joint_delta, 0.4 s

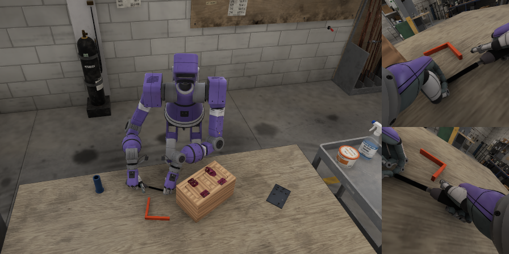R joints 22 27 0 111 25 -66 13, 464 -269 -11, 1 9 -100, 100 -2 1, 0, tips 65 96 78, 21 30 72, 6 27 61, -11 25 59. L joints 48 4 -51 94 -1 -68 56, 479 -108 -4, 1 -27 -96, -100 8 -3, 0, tips 17 -41 106, 19 -55 108, 7 -43 74, -10 -40 65. Torso joints 417. Base. Camera 1537 -9 1386, -76 3 -64, 1 100 3

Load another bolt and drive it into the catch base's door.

R504490488507481491509500t500499502i500500495m499503498r500503494 L500500499497501504499500t501497498i501506497m500500498r500499499 B500500500
